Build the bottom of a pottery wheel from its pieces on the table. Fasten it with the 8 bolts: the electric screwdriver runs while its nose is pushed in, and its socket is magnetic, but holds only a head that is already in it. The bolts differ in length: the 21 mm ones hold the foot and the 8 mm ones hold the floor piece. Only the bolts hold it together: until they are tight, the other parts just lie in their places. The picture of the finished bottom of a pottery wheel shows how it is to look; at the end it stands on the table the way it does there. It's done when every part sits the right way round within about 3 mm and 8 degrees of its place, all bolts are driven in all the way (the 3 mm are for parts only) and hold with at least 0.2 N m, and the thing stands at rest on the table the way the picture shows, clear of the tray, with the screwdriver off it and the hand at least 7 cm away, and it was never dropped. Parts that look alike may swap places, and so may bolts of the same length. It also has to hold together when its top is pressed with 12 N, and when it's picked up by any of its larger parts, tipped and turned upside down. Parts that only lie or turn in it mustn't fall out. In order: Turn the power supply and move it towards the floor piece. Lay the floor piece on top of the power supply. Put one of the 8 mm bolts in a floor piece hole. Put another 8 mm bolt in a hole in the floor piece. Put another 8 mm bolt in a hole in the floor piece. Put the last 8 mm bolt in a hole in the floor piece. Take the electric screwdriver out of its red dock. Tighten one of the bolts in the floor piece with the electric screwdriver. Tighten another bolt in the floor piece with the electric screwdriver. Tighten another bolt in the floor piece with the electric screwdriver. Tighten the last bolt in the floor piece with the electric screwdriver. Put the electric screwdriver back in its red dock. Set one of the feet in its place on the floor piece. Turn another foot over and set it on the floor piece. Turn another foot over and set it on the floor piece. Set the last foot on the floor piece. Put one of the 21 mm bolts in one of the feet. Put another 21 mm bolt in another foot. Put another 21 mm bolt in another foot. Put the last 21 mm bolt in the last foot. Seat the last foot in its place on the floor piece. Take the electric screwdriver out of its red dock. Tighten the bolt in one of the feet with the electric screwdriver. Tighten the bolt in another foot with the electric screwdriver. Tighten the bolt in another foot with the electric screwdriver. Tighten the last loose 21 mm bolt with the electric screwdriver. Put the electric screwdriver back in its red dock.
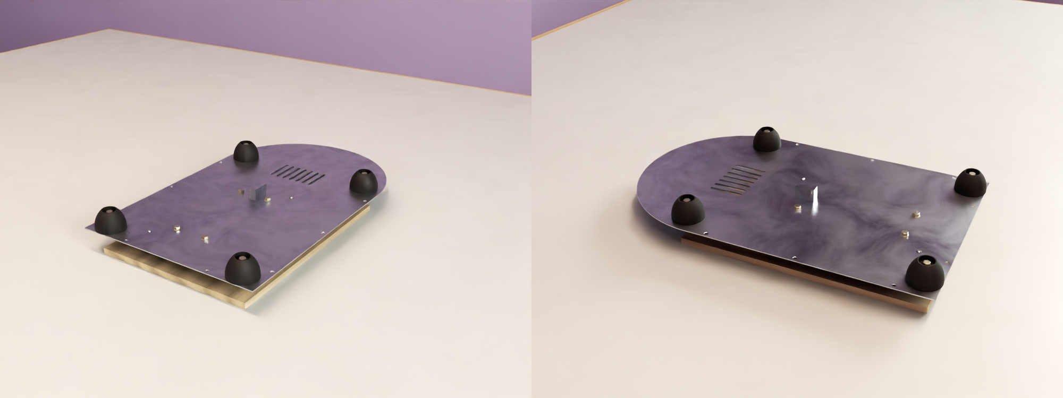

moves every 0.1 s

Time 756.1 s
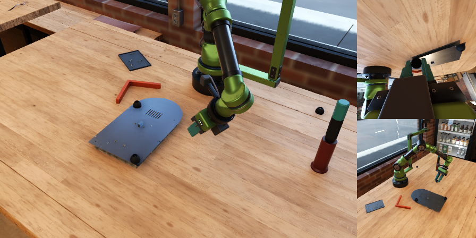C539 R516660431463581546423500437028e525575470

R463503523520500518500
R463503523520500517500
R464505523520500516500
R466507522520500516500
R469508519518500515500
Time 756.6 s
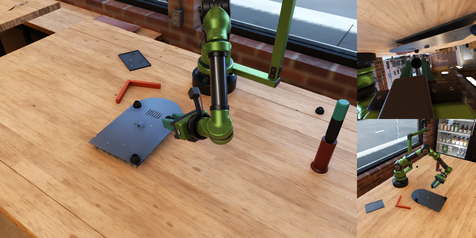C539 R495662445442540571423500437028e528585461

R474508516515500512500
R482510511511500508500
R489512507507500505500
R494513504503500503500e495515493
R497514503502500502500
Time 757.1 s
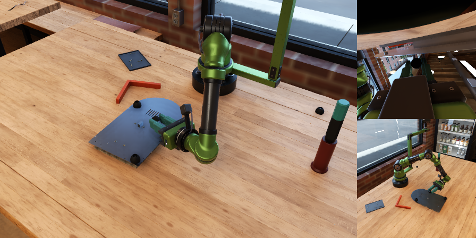C539 R486667450438518576423500437028e528596455

R499514501
R500512500
R500508500
R500503500500500500517
hold
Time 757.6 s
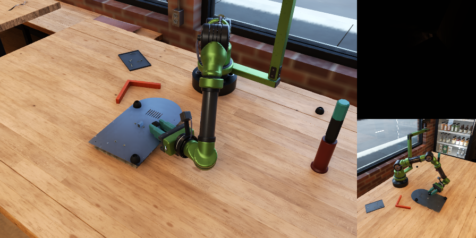C539 R486673451438517576422500437028e528601453

hold
hold
hold
hold
hold
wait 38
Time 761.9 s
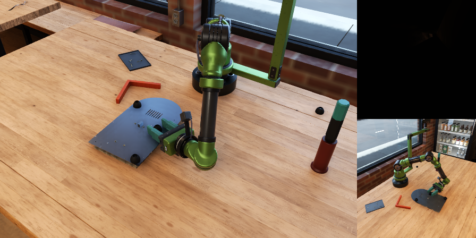C539 R486673451438517576422500437045e528601453

R500500500499500499500
R500499500495500496500
R499498500490500493500
R499498500486500489500
R500499500483500486500
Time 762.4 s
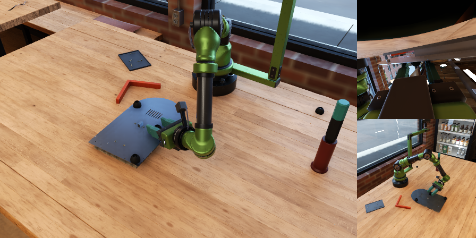C539 R486672451441536572423500437045e523593457

R500501500481500485500
R500501499480500485500e473468531
R500501499480500484500
R501502499480500484500
R501502500480500484500
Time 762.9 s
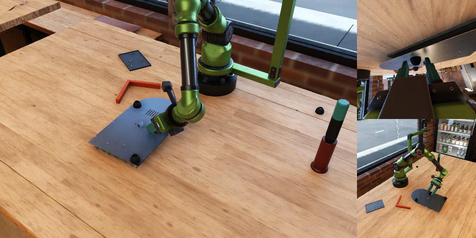C539 R486673450457574551422499437045e510576474

R501502500480500484500
R501503499481500484500
R501503498481500484500
R501503498481500484500
R501503498481500484500
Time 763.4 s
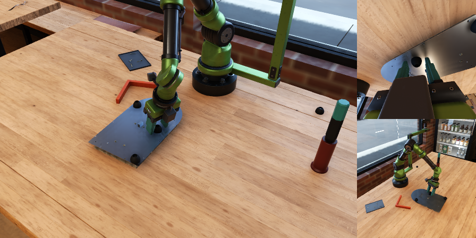C539 R487674450483596521422499438045e503566493

R501502498482499485500
R500502498485499487500
R500503499490500491500
R500504500494500495500
R501503500497500498500
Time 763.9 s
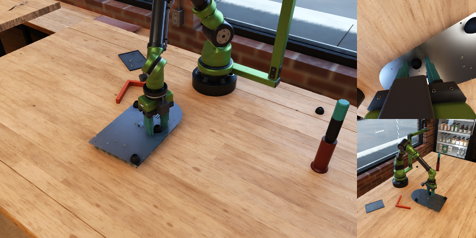C539 R487676449499600500422499437045e498565504

R500501500499500499460
R500500500500500500460
R500500500500500500460
hold
R500500500500500500467
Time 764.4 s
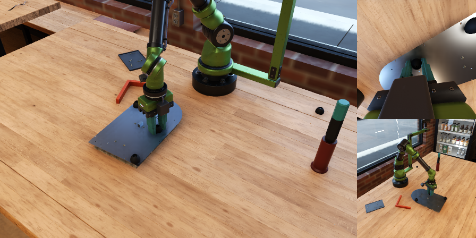C539 R487676449500600500422499437028e498565504

hold
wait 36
R500495501
R502485502500501500500
R509479508500505500500
R520480518501510499500
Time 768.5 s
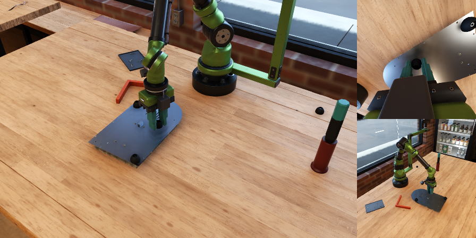C539 R488670450499600500420499440028e502561507

R526487525500513499500
R525498525500513500500
R519507519500511500500
R512512511501507500500
R506513506
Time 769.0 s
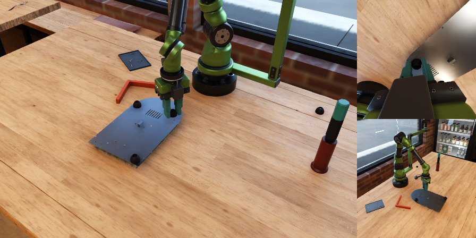C539 R499670461499600500410499457028e513556512

R503511503500501499500
R501508501
R500505500
R500504499
R500503500e495502499
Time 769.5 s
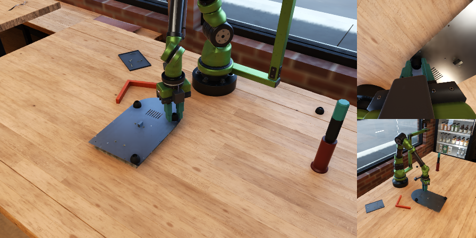C539 R500674462500600500409500458028e510557510

R500502500
R500501500
hold
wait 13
R500501501
hold
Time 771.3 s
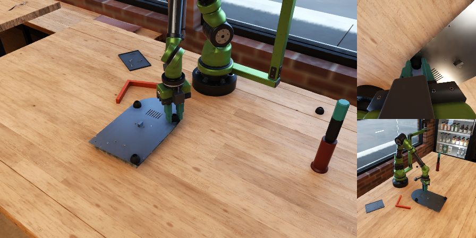C539 R500675462500600500409500458028e509557510

R500502501
R500502500
R500503500
hold
R500502500
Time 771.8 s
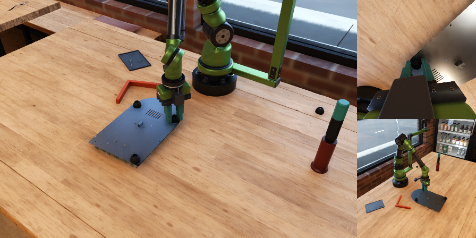C539 R500676462500600500410500457028e509558510

R500501500
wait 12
R500501500500500501515
R500501500500500501513
hold
hold
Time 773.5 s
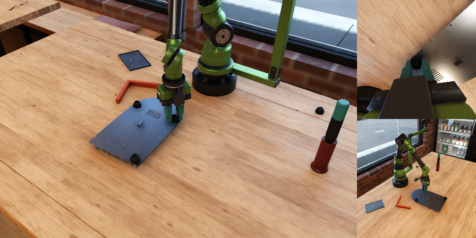C539 R500676462500600500410500457030e509558510

hold
hold
R500498500
R500492500
R500486500
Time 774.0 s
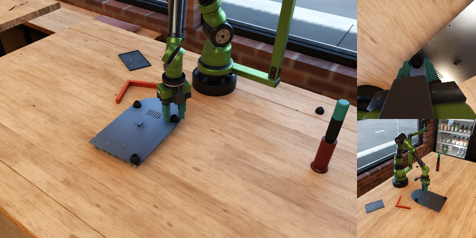C539 R500674462500600500409500457041e510557510

R500484500
R500487500
hold
hold
R500500500
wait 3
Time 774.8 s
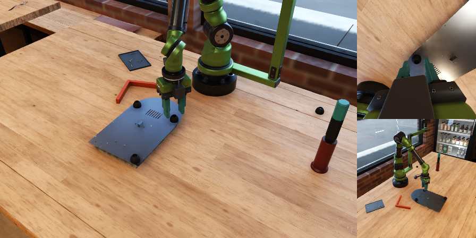C539 R500670462499600500410499457041e514555513

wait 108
R502496499500499500500
R506487498500497500500
R513481493500492500504
R523480487500484500500
R532483482500478499500
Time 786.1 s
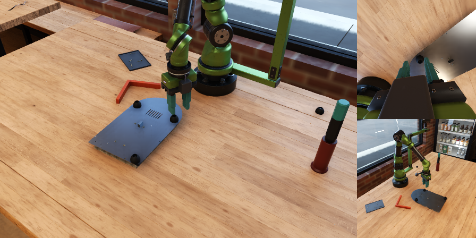C539 R505663459499600500416499446041e520553515

R536486480500476499500
R537489482500475500500
R537491486500475500500
R538492489500475500500e499501496
R538494492500475500500
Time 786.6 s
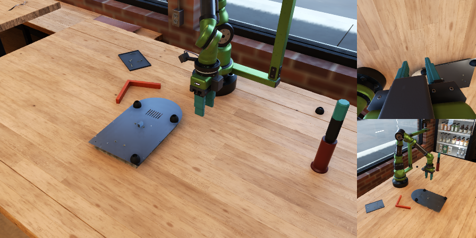C539 R523657451499600500444499417045e523553513

R538496496500476499500
R539497500500476499500
R539498503500475500500
R540499505500475500500
R540499507500475499500
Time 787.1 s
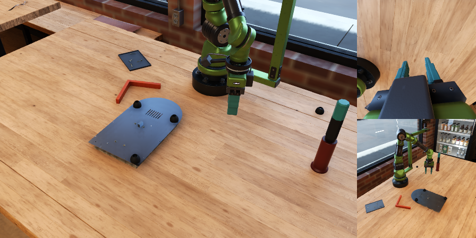C539 R546655451499600500491500400045e525553511

R540499509500475499500
R540500510500475500500
R541501511500476500500
R541501512500476500500
R540501513501475500500
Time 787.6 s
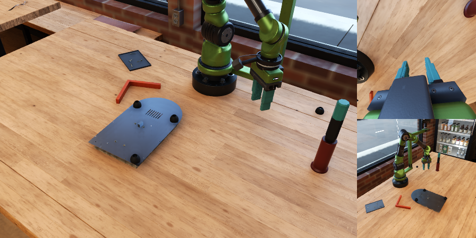C539 R567655456499600499536500407045e526554505

R540502513501475499500
R540503513500476499500
R540504514500476500500
R540505515500475500500
R539505516500475499500
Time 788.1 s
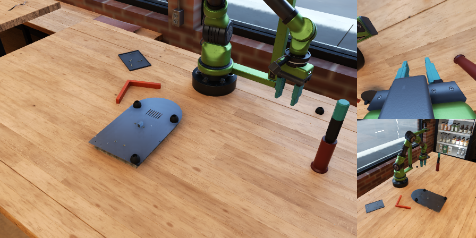C539 R587657463499600500571500429045e530558492

R539505516500475499500
R539505516500475499500
R539507517500475500500
R538509517500476500500
R538509518500476500500
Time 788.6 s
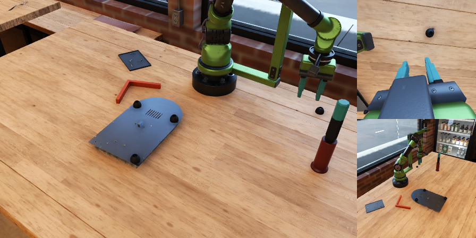C539 R609661473499600500596501473045e542565480

R536511518500476499500
R534514517500477499500
R527517514500482499500
R516518508500490500500
R507515503500496500500
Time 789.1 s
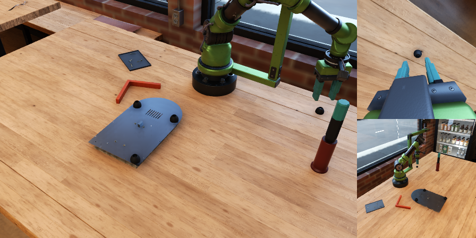C539 R625668480500600500600500508045e557573474

R502508501
hold
R500500500500500499500
hold
hold
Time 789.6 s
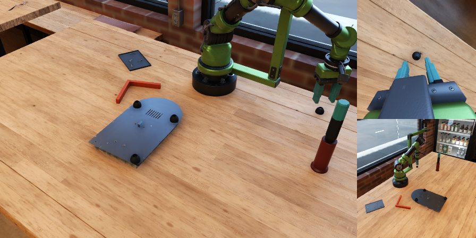C539 R625670481500600500600500509045e558574473

hold
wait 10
R500503500
R500510500
R500516500
R500517500
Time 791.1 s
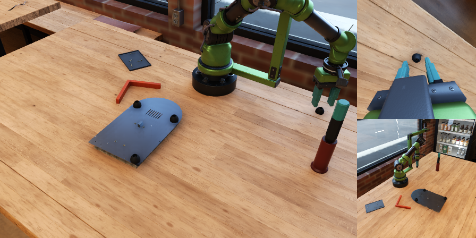C539 R625674481500600500600500508045e559576472

R500515501
R500512501e504508494
R500511500
R500511499
R500510500
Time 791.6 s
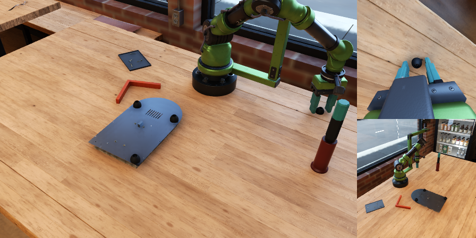C539 R625682481500600500600500508045e562580469

hold
hold
R500500500500500500460
R500500500500500500460
R500500500500500500460
R500500500500500500461
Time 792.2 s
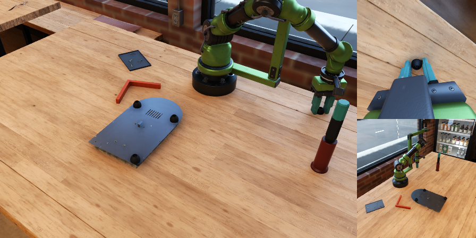C539 R625682481500600500600500508028e562581469

hold
hold
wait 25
R500497500
R497488499500501500500
R492478496500504500500
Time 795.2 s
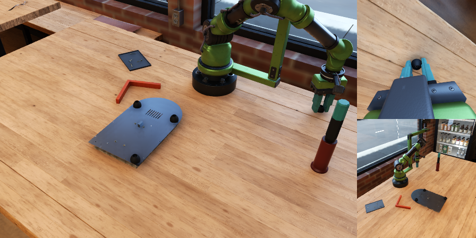C539 R625680481500600500600500508027e561579470

R480473490500511500500
R468473484500518500500
R459478479500522501500
R455483477501524501500
R453486476501525500500
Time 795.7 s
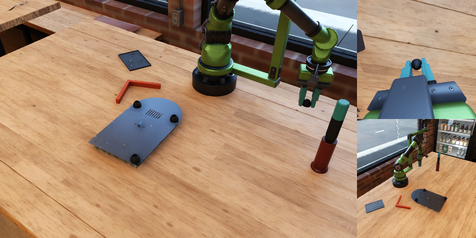C539 R605667471501600500596499472027e543568477

R453487477500525500500e463484521
R453488478500525501500
R452489479500525501500
R450491480500526501500
R449492481500526501500
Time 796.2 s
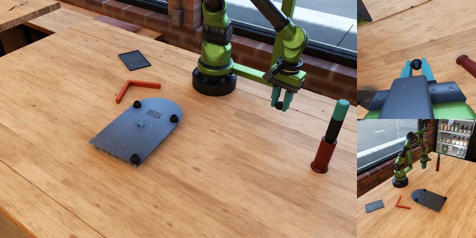C539 R580661459500600500572500431027e526560491

R449494482500525500500
R449495483500525500500
R449497484500525501500
R448498485500525501500
R448499485500525501500
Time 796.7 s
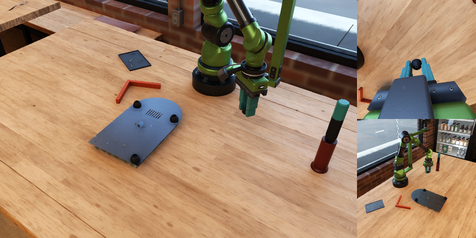C539 R552659451500600500534500406027e520556503

R448500486500525500500
R448501487500525500500
R447501487500525501500
R447501488500525501500
R447501489500525501500
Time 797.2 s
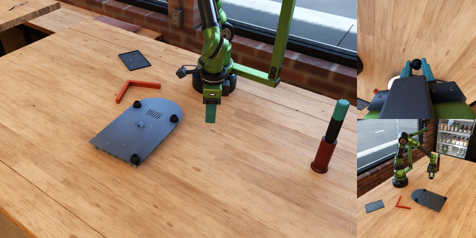C539 R524660444500600500488500401027e514557506

R447501490500525500500
R448502491500525500500e480508498
R447502492500526501500
R446503493500526501500
R447504494500525501500
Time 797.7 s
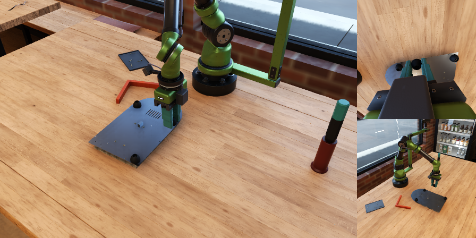C539 R496661439500600500444500417027e504561505

R447505495500525500500
R446505495499525500500
R445505496499525501500
R446506497500525501500
R447507497500525501500
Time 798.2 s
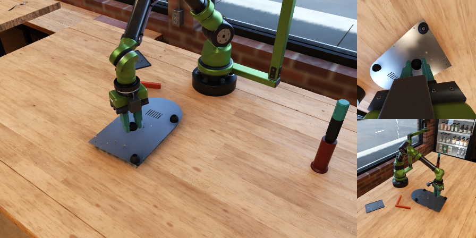C539 R467664437500600500413500451027e494569501

R447507497500524501500
R448506497500524500500
R455507497500521500500
R464509498500517501500
R476512498499511501500
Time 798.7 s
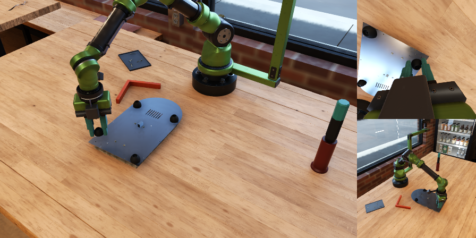C539 R444668436500600501401500487027e484580496

R486514499499507500500e490513498
R494513499
R498510500
R499507500500500501500
R500505500
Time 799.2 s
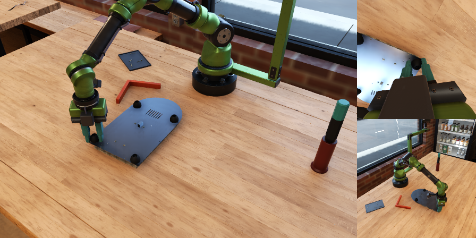C539 R441674436500600500400500491027e481584495

R500503500
R500503500
hold
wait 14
R500501500
R500502500
